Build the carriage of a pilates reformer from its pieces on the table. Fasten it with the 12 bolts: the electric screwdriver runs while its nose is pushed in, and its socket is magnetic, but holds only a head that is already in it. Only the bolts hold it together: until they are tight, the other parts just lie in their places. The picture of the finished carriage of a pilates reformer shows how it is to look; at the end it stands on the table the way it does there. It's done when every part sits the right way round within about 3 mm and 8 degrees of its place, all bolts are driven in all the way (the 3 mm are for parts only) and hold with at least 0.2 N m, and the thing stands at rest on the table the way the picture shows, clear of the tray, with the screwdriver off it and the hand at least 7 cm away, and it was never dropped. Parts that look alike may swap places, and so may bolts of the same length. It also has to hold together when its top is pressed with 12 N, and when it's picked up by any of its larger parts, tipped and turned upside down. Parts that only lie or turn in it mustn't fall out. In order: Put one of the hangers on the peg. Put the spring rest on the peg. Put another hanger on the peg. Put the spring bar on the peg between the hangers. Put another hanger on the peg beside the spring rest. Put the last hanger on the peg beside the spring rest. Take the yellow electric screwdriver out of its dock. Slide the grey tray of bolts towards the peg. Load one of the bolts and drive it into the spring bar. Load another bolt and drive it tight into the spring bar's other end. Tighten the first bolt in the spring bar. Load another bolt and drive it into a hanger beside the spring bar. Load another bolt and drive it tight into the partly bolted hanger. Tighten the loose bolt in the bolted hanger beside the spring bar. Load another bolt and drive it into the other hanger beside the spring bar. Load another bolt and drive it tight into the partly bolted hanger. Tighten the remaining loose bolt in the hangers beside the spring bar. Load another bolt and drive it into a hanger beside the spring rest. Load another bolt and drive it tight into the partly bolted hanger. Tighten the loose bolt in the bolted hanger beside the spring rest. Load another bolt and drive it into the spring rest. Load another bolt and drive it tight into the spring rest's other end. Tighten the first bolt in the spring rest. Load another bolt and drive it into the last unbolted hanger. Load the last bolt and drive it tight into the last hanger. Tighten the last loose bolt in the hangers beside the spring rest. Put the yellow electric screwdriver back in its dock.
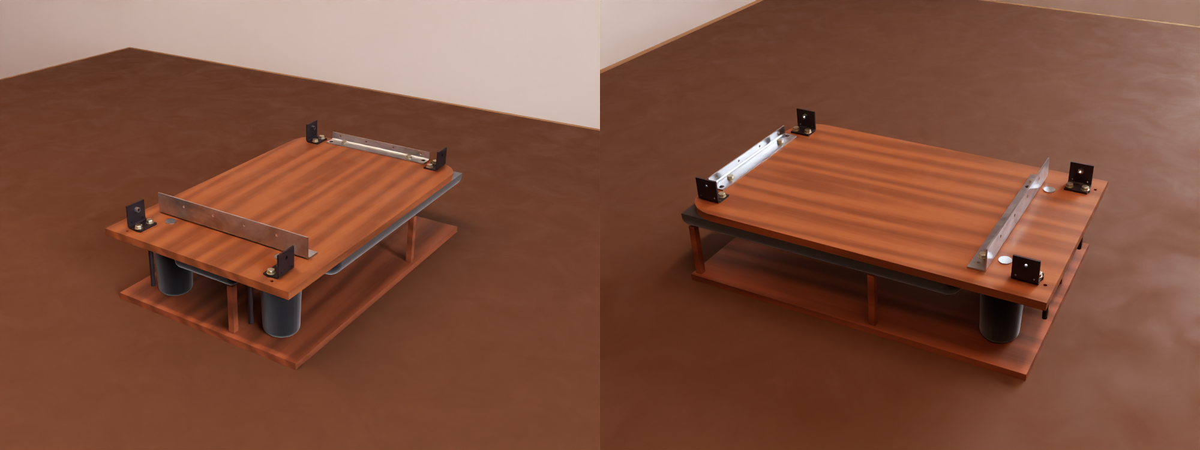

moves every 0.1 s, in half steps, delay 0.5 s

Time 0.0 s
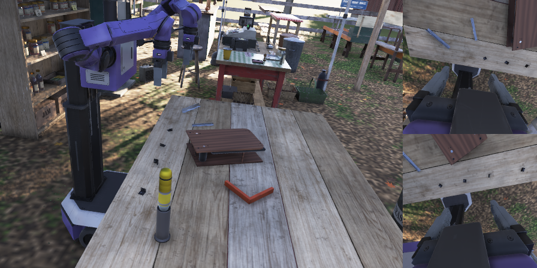C526 R468594549500600500489500401094e402554500 L492590623501600499489499401094e463532702

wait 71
R503498498 L499504498500502500500
R508492491 L495514494500506500500
R518482477e509504498 L492532486500512500491
R532470459e516508498 L489554476500520500500
R546458441e523510498 L486576465500528500491
R557448430e531504502 L482592456500536500500
R564442422e536494508 L481600452500540500490
R568440421 L480602450500542500500
R568440421 L482604449500542500491
R566436421 L479604448497542500500
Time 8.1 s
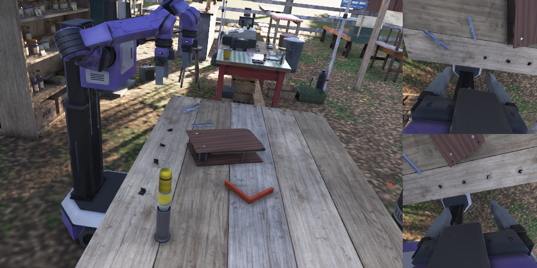C526 R471592546500600500489500401094e403555500 L491594621501600499482499402085e465533701

R564436422 L479608448497540500491
R564436422 L479608448497540500500
R562438426e558466537 L482608449500540500491
R558444431 L482606449500542500500
R550456443 L480606447500542500492
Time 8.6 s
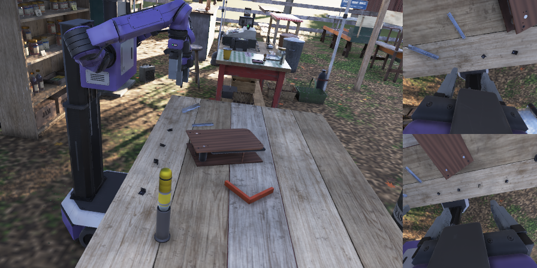C526 R485579529500600501488501401094e410552502 L487616610501600499454500411057e472542691

R535470456 L480606450497540500500
R521480474 L483596458497534500500
R509490488 L490576473499522498500
L495550486
L500526497499504498500
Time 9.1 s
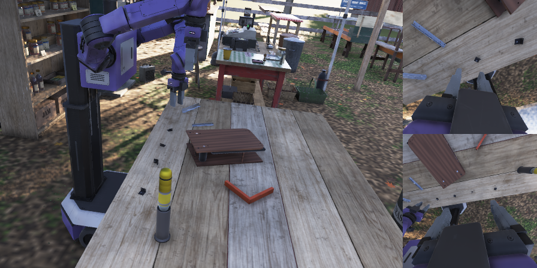C526 R499566512500600501489501401094e422543510 L482640599500600499429499430039e477554677

L500510500497500500503
hold
L500500500500500500496
hold
hold
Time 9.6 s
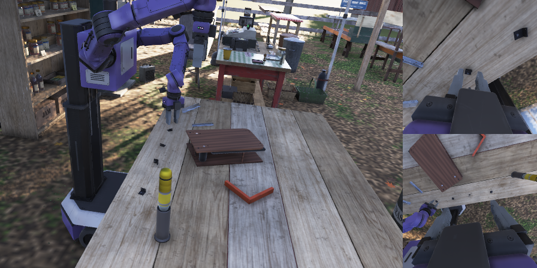C526 R503562506500600501488501401094e428541514 L479659591499600499415499447031e478567666

hold
hold
hold
hold
hold
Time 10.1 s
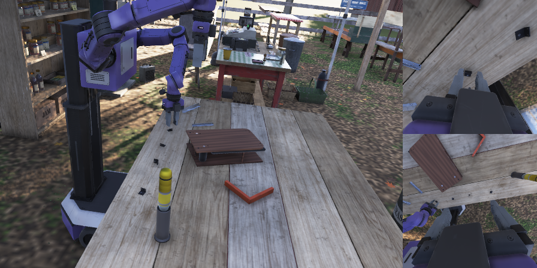C526 R503562506500600500488500401094e427541514 L479661591500600498415499448030e478568666

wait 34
L501504502
L500512503
L500524503
L500534503
L502536503
L502532503
L501526502
L500522503
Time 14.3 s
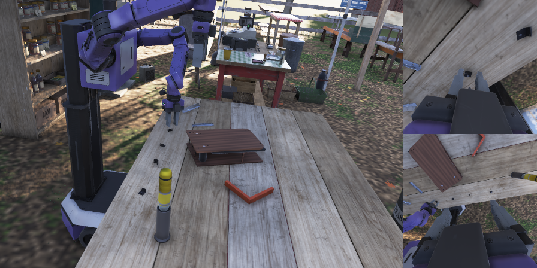C526 R503562506500600500488500401094e427541514 L479662591500600498415499448030e478568666

L498516501
hold
L500502500
hold
L500500500499500498470
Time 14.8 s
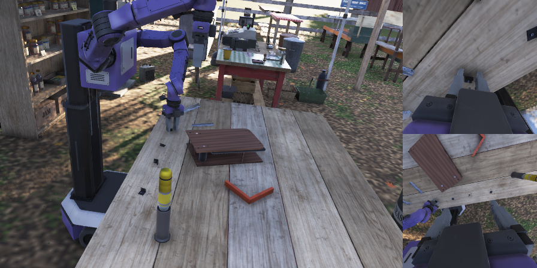C526 R503562506500600500488500401094e427541514 L480669592500600499415499448030e479572665

L500500500
hold
hold
hold
hold
hold
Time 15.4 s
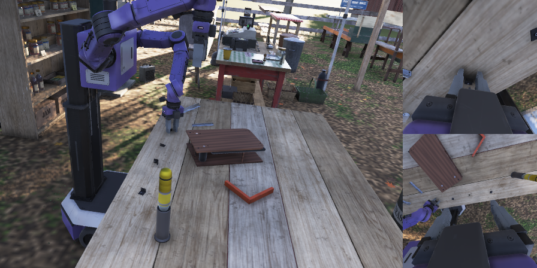C526 R503562506500600500488500401094e427541514 L479670592500600498415499448028e479573665

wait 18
R501500502 L500498500
R503506508498496497500 L498488501e497486500
R507514520494490495493 L500476503
R516528541490482490500 L501458504501496502500
R523538558485476486495 L506446508502492503500
R527546572481470482500 L516444518503482508500
R528550577480466480494 L528450527506474511500
R526548581480464480500 L534456532505466514500
R524550582480464480495 L538460534508462514500
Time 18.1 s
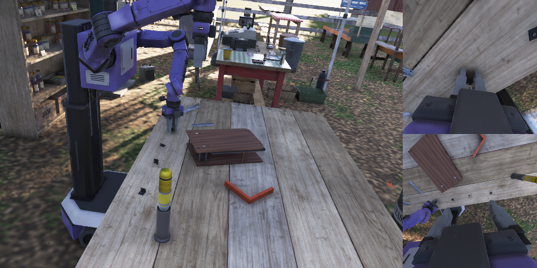C526 R504563507502600499491499400087e427543513 L479669592501600498415499448020e479572665

R524550585480466480500 L539462536508460514500
R522552586482466479494 L538460537508460514500
R519552586482466479500 L539460536506458515500
R516550585482464479494 L539460536506460515500
R511550584480464480500e516518495 L541460534508460514500
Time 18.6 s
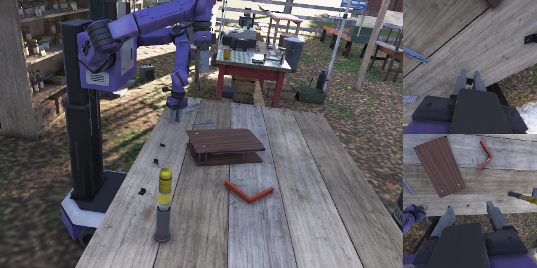C526 R510572522516598487512485402076e425548509 L483658596495600500423496436020e479566670

R505550584480464480495 L541460534508460514500
R501554584480466480500 L541460532508458514500
R498554584480466480494 L540462533508458514500
R495552586480466480500 L539460536508460514500
R493548588480464480495e528512511 L539458536508460514500
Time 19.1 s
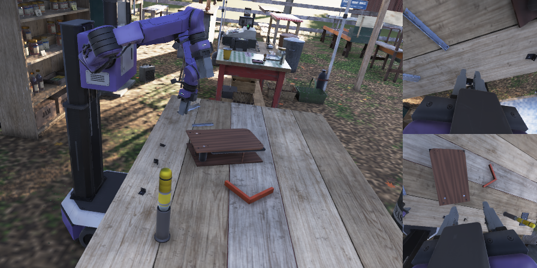C526 R515584541536591479533466412059e427552507 L492649604483599502448493415020e480564677

R489548588480464480500 L539458536506460515500
R484548589480464480494 L540460533506462515500
R478550591480466480500 L535468526506468511500
R474548592480466480494e546506531 L524476519506478508500
R473548590480464480500 L513488510504488505500
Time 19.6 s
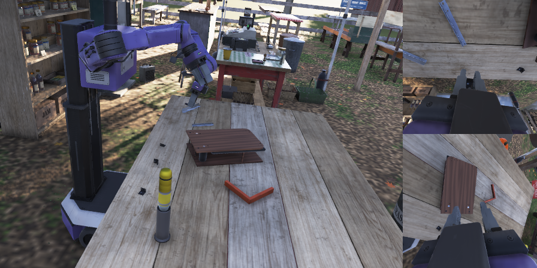C526 R515595559555580477548447430048e431554508 L501640611472596501478494403020e481562681

R470546590480464480495 L505494504
R469548588480464480500
R466550591480466480494e560510560
R462550593480466480500
R459548596481466482496
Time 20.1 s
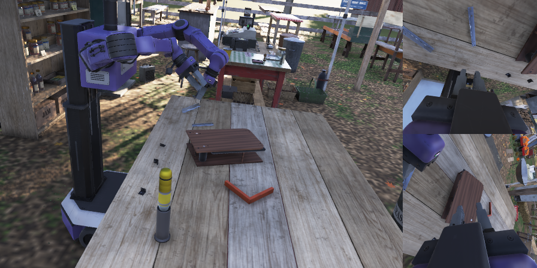C526 R512606580572567482554430454031e440555513 L510632617463593497504498400020e481561684

R460544590481466482500e559520578 L500500500
R463540580482470483500
R470532560488476487500
R480520540491484492500
R490510520
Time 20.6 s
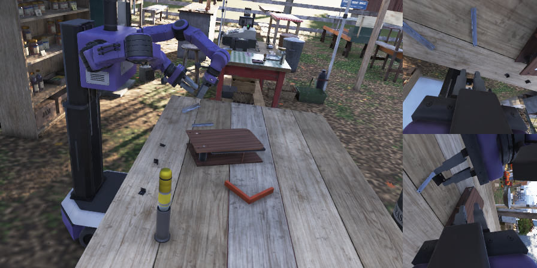C526 R505617600585553493551416481020e452557525 L510631618462593497506499400020e481562684

R496502508499498498503
hold
R500500500500500500496
R500500500
hold
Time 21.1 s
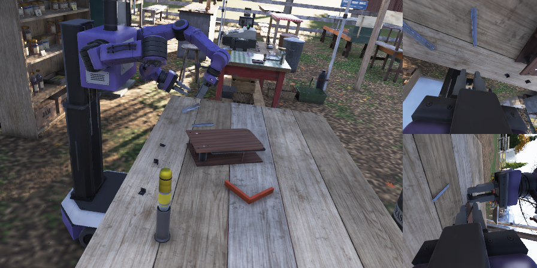C526 R497625616590543506543410501016e463561541 L510631618462593497506499400020e481562684

hold
hold
hold
hold
hold
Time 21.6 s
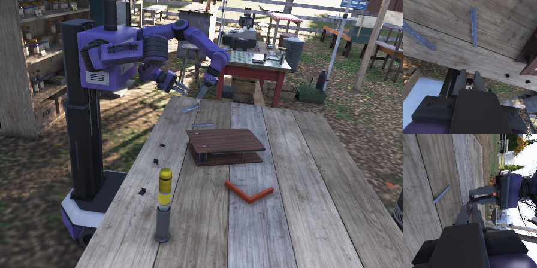C526 R497625617591542506542409502013e463561542 L510631618462593497506499400020e481562684

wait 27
R504502499
R516506501502500499500
R527510502500500497500
R535514504502498496500
R535516504500498497500e504514499
R532514503
R527512502
R522510503
R518508501
hold
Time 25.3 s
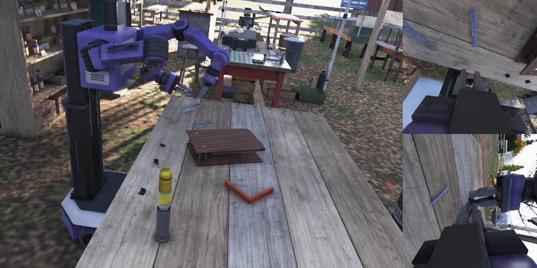C526 R501627617591541507541409502013e464562542 L510631618462593497506499400020e481562684

hold
hold
R498498501500500500497
hold
R500500500500500500497
